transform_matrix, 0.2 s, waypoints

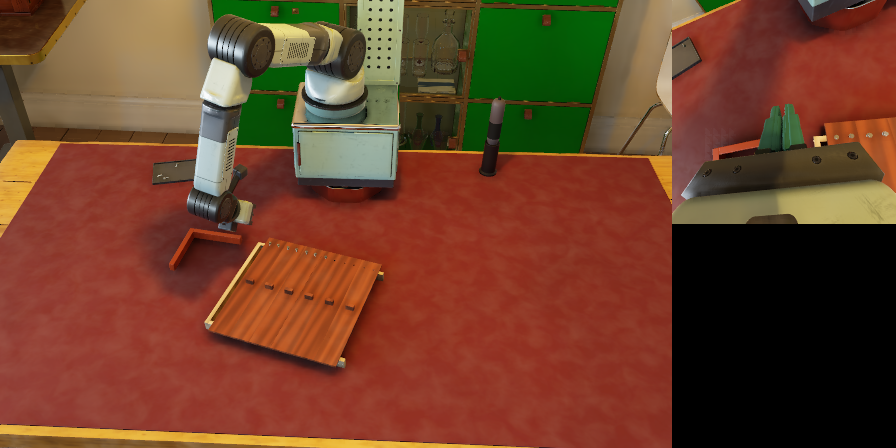R 245 -232 73, -69 16 -71, 23 97 0, 6. Camera 1525 58 1129, -77 -4 -64, -5 100 -1
matrix: -0.688 0.229 -0.688 0.245 0.162 0.973 0.162 -0.232 0.707 0.000 -0.707 0.073; gripper: 0.006

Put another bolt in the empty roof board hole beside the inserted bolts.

matrix: -0.648 -0.065 -0.759 0.259 -0.041 0.998 -0.051 -0.209 0.761 -0.002 -0.649 0.074; gripper: 0.000
